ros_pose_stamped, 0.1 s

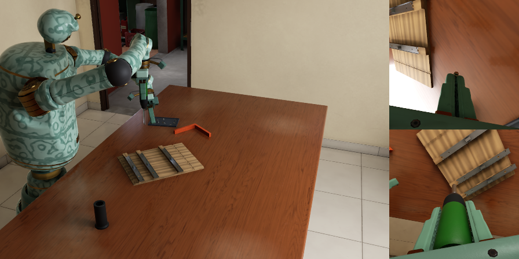R 449 -17 293, 0 0 -100, 0 -100 0, 34. L 482 183 76, 17 -61 -77, -3 78 -63, 2. Base. Camera 504 -1623 937, 9 89 -45, 100 -10 1
right_pose: {position: {x: 0.4491, y: -0.0166, z: 0.2932}, orientation: {x: -1.000, y: -0.002, z: 0.001, w: 0.001}}
right_gripper: {position: 0.0341}
left_pose: {position: {x: 0.4816, y: 0.1833, z: 0.0757}, orientation: {x: -0.040, y: 0.940, z: -0.330, w: 0.075}}
left_gripper: {position: 0.0018}
base: {forward: 0.0000, left: 0.0000, turn_left: 0.000}

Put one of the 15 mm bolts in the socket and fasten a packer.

right_pose: {position: {x: 0.4488, y: -0.0166, z: 0.2943}, orientation: {x: -1.000, y: -0.002, z: 0.001, w: 0.001}}
right_gripper: {position: 0.0000}
left_pose: {position: {x: 0.4672, y: 0.1604, z: 0.0792}, orientation: {x: -0.170, y: 0.902, z: -0.396, w: 0.030}}
left_gripper: {position: 0.0004}
